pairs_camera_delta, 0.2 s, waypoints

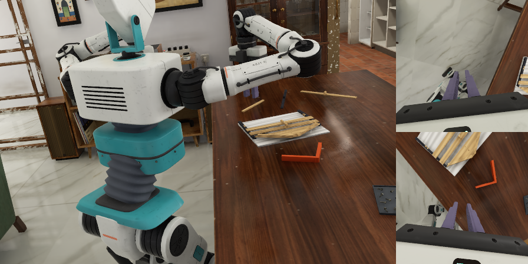R 187 -135 1346, 13 92 37, 71 18 -69, 27. L -229 -187 1612, 12 92 37, 92 -25 31, 20. Base. Camera 663, -13 -92 -37

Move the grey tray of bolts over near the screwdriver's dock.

R: position x=+30 y=+20 z=-24 rotation rx=+1.6 ry=+11.5 rz=+4.6 grip=+40 | L: position x=+0 y=+0 z=-1 | base forward=+0 left=+0 turn_left=+0.0
